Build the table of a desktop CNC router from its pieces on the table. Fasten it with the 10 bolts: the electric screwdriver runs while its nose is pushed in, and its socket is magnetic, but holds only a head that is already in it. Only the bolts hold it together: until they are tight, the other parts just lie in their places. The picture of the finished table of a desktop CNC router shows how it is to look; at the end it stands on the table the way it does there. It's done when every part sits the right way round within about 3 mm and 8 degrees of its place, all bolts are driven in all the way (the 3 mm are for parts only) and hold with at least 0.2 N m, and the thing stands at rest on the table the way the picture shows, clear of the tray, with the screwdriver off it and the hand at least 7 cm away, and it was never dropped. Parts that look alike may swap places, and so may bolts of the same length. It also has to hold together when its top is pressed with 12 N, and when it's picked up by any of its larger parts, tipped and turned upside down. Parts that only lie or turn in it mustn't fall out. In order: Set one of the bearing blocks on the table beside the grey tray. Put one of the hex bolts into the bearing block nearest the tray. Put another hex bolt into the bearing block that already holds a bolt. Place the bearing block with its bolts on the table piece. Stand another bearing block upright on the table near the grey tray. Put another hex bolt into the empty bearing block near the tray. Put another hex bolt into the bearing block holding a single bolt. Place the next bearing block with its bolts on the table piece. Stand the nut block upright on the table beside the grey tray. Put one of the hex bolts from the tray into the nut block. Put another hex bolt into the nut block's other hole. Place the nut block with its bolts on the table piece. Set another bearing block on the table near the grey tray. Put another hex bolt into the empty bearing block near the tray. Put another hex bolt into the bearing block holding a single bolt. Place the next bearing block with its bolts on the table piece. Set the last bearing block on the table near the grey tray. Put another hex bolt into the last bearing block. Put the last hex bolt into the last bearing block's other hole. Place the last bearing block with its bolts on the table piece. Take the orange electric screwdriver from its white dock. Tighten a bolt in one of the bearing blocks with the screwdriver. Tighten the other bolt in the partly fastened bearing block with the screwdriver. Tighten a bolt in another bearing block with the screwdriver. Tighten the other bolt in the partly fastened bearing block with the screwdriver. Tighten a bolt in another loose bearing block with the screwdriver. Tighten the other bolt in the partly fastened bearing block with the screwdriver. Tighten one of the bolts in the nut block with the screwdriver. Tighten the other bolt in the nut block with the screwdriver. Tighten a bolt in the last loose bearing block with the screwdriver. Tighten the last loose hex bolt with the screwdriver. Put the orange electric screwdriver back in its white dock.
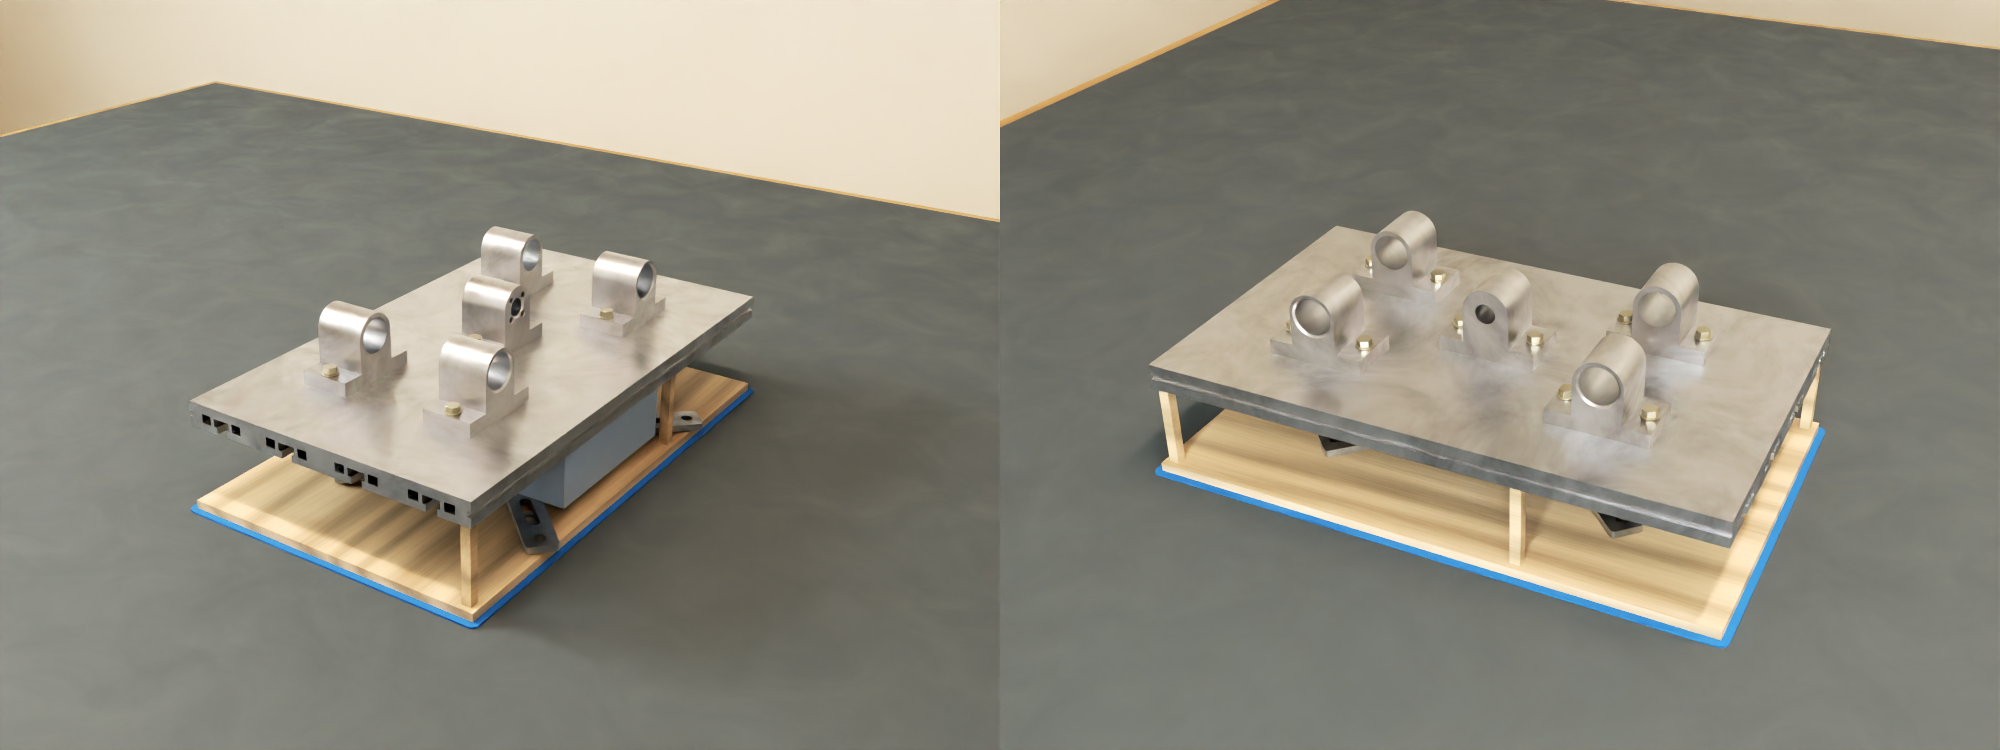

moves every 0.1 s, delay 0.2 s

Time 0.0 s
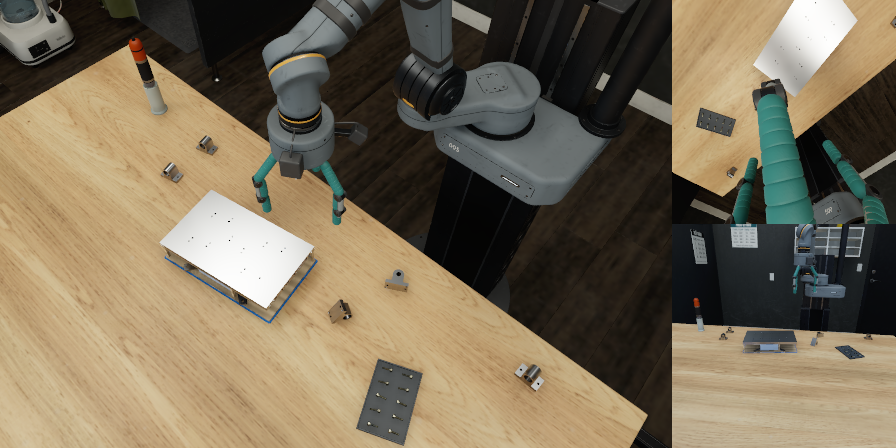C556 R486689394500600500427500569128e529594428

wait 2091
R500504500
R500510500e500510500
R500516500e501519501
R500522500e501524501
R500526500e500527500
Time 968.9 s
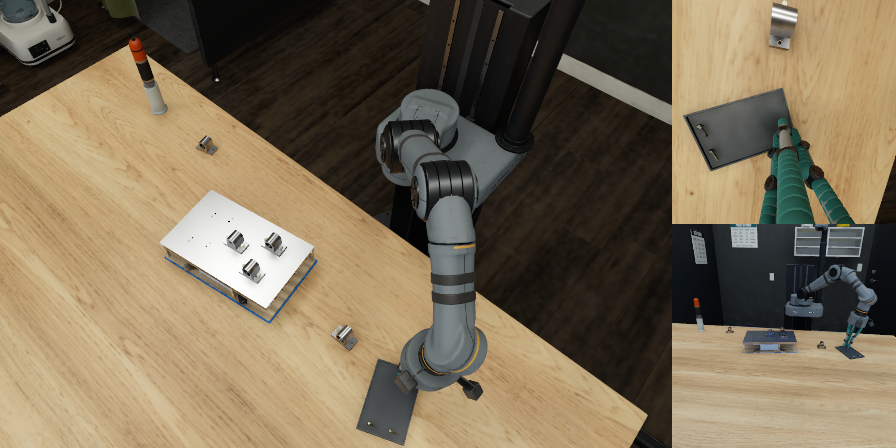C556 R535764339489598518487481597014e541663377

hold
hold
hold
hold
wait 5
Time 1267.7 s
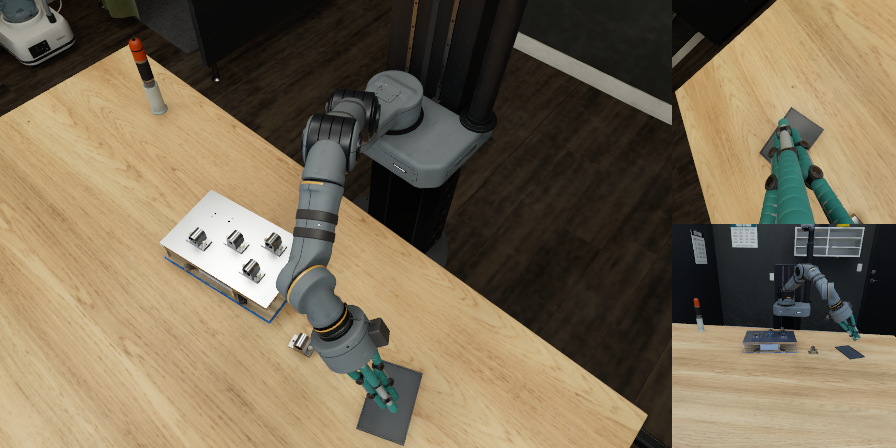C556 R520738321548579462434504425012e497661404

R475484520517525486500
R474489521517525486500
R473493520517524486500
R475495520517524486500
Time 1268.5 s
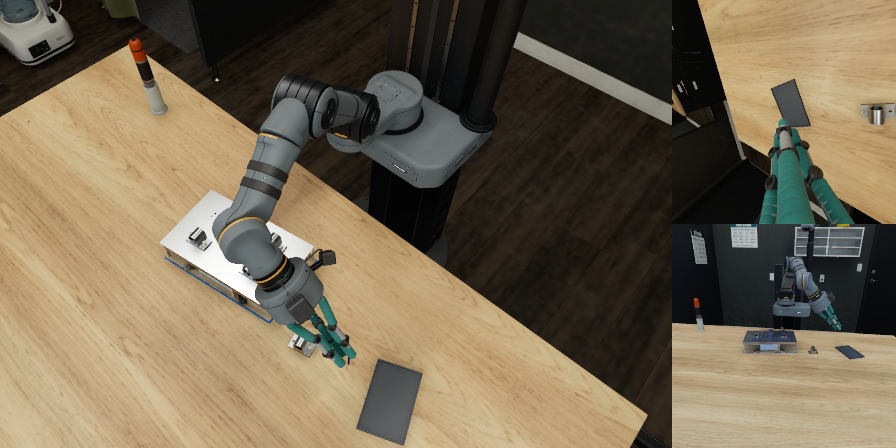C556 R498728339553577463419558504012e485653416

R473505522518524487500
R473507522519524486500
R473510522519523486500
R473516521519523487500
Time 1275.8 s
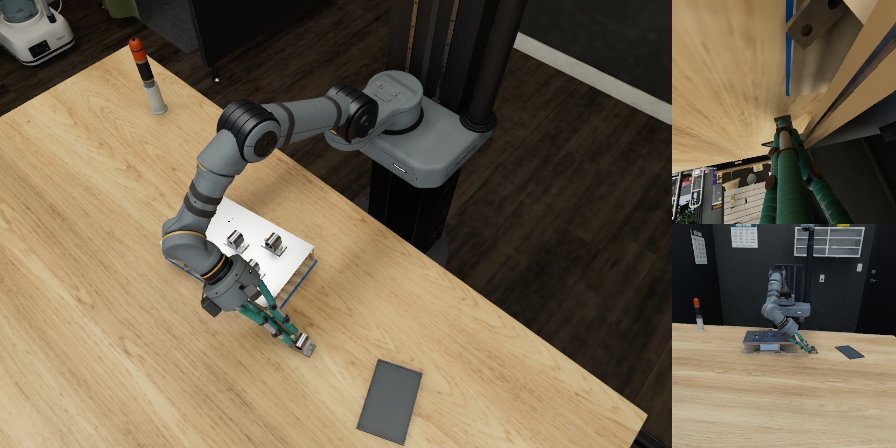C556 R473761361560572466510535593012e461671418

R500505500e501507500
R500503500
hold
R500500500
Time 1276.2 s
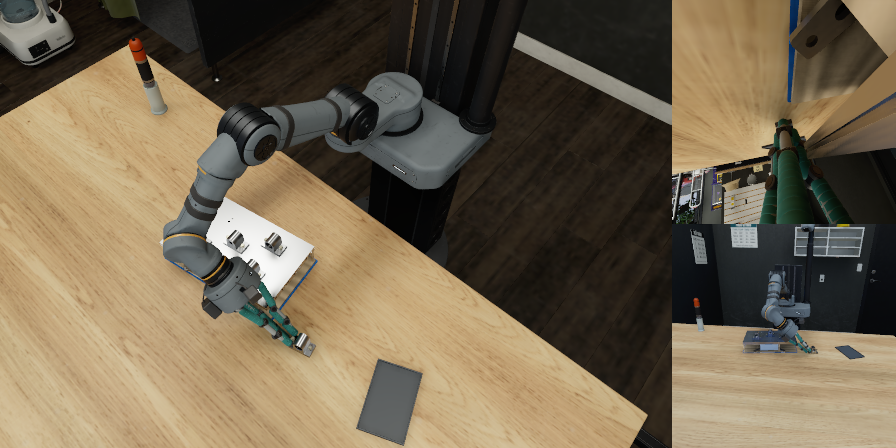C556 R473764361560572466510535593012e461673418

hold
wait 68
R500500500500500500505
hold
R500499500
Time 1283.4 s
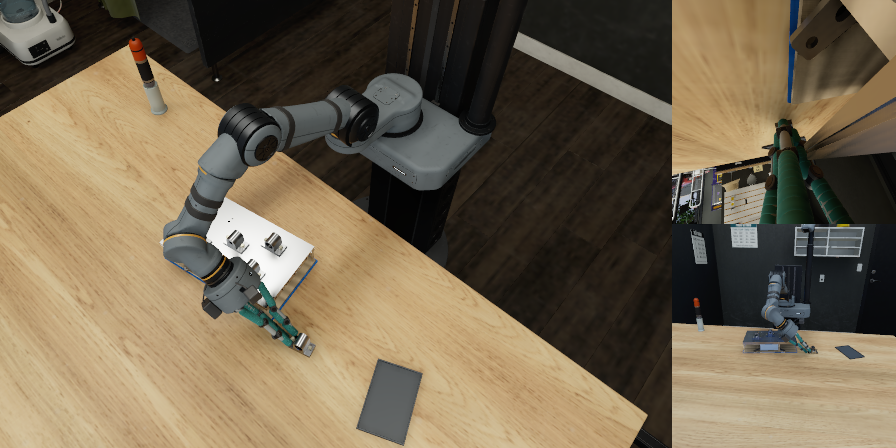C556 R473763361560572466510535593012e461673418

hold
R500499500
R499497500
R498494501
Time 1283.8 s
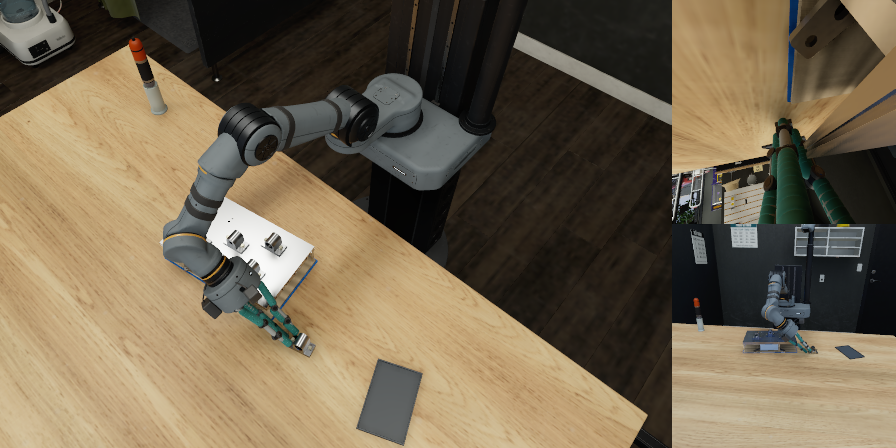C556 R473763361560572466510535593017e461673418

R496489502499498501500
R496487502495492505500
R498489501491482510500
R501491499488475513500
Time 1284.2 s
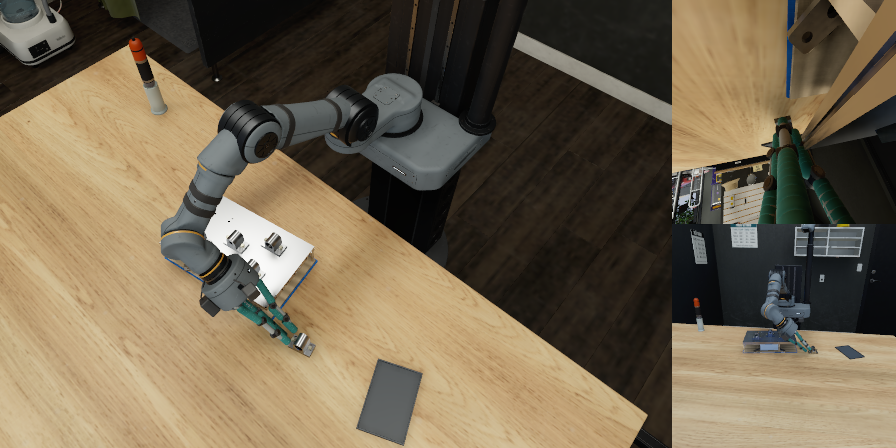C556 R471760361560573466507537593017e462670419

R502493498487473514500
R502493499487472514531
R503493499487472513500
R503494498488472512500
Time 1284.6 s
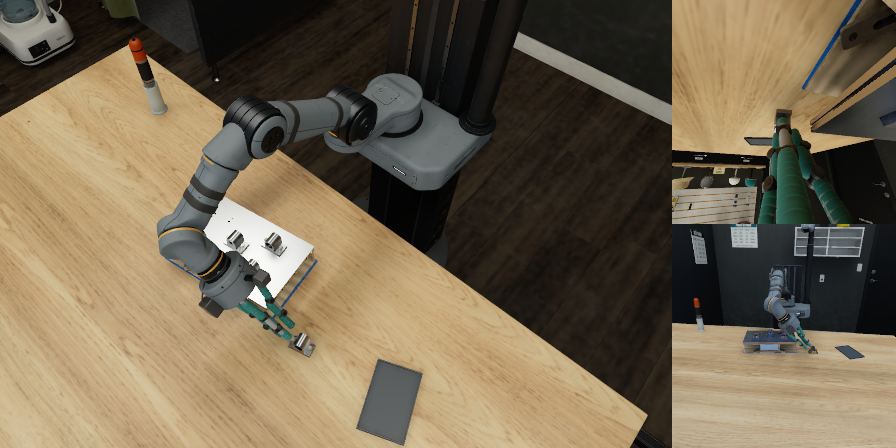C556 R472756361555579474466550579017e466668418

R503495498489471512500
R503495498489471512500
R503495498490471511500
R503496498490471511500
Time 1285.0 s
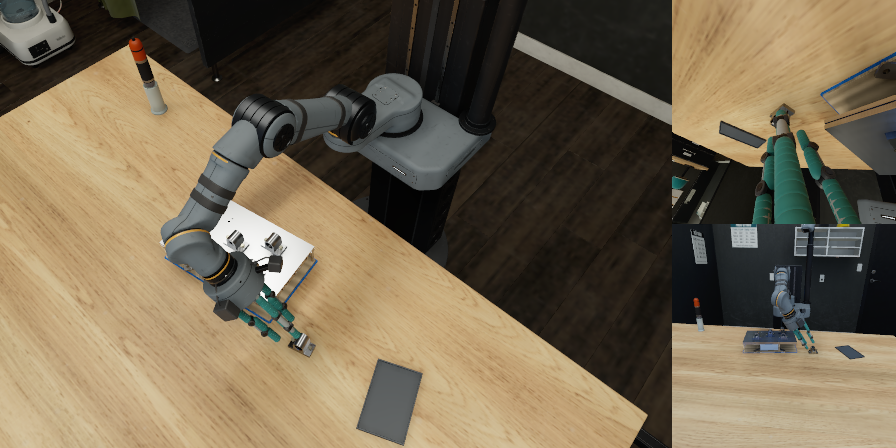C556 R473753360549585482427551546049e470666416

R504497498490470511500
R504498498491470511500
R505498497492470510500
R506499497493470509500
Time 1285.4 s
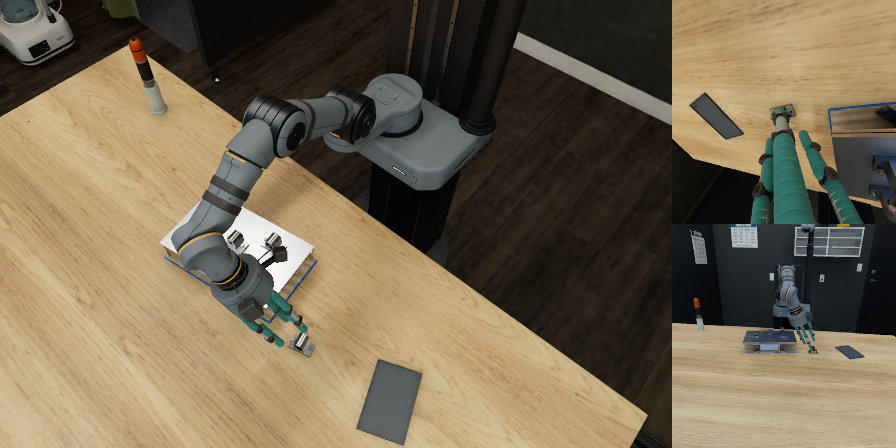C556 R474751360540591489408540500048e476664414

R506499497493469509500
R506499498493468510500
R506499498494468510500
R506499498495469509500
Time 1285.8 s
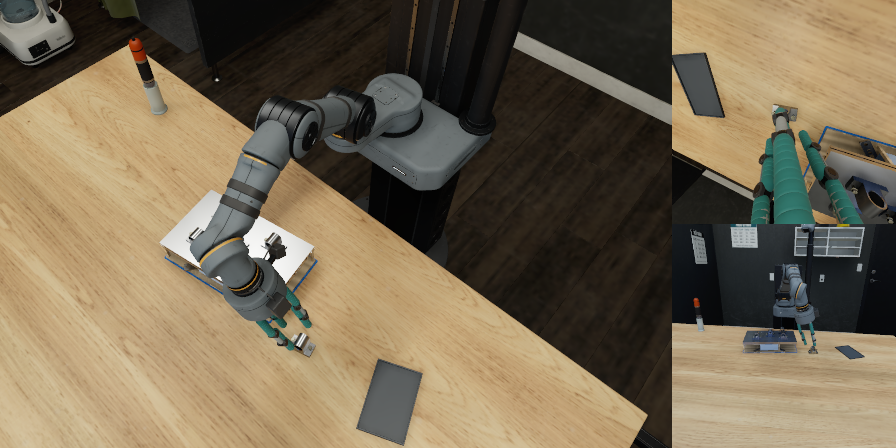C556 R477751358530595495415524454048e481662412

R506500497495469508500
R506500497496468509500
R506500498497469509500
R507500497497469509500
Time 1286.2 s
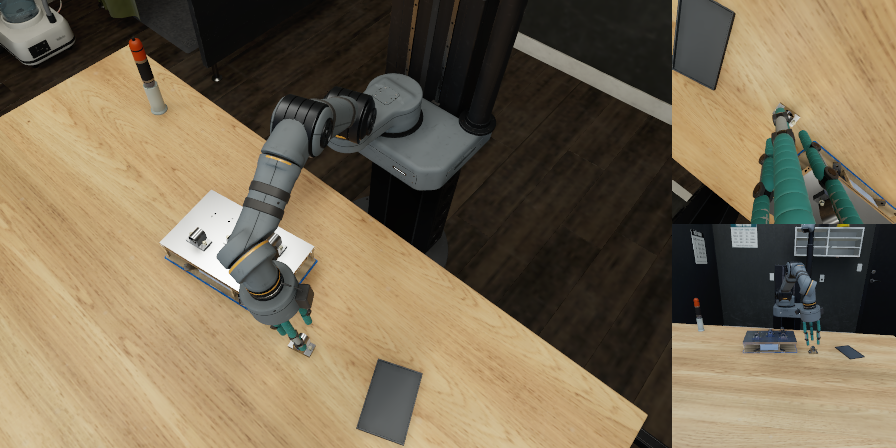C556 R479751357518598499445509417048e488660411

R507501497498468508500
R506503497499472507500
R504509497500481505500
R502511499500489503500
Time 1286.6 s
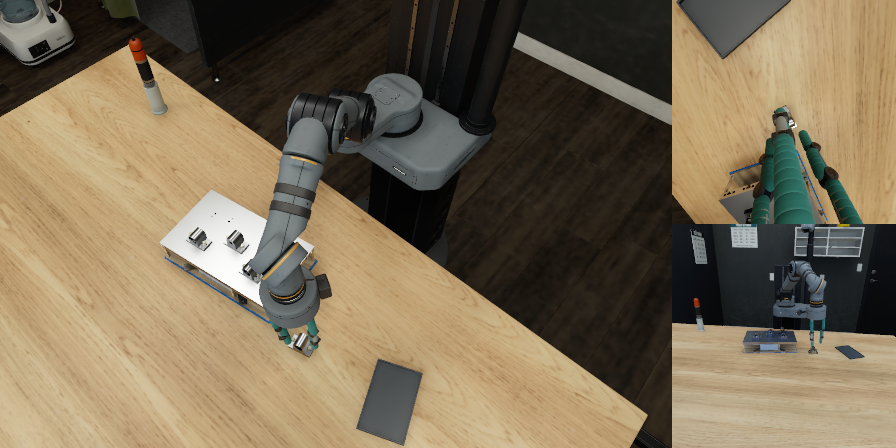C556 R482751356505600500489501401048e494659410

R500508500
R500503500
R500501500500500500500
hold
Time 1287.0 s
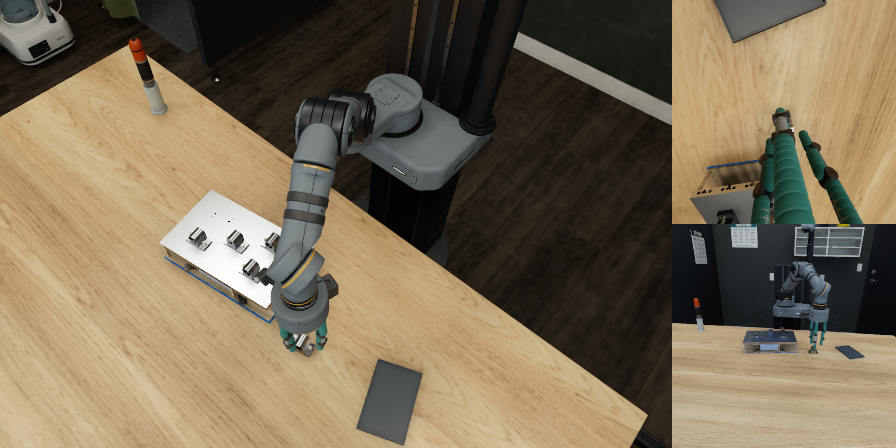C556 R483755355501600501504501400048e495660409

hold
hold
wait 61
R500506500
R500514500
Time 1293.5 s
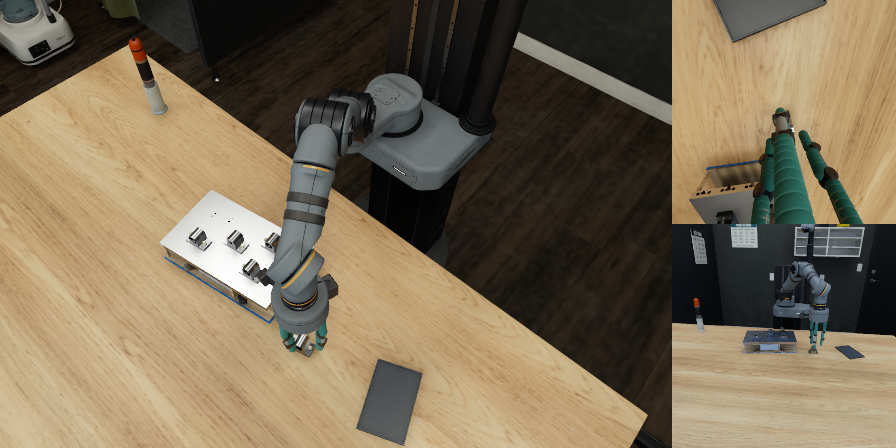C556 R483755355501600501504501400048e495660409

R500519499
R500518499
R501511500
R501504500
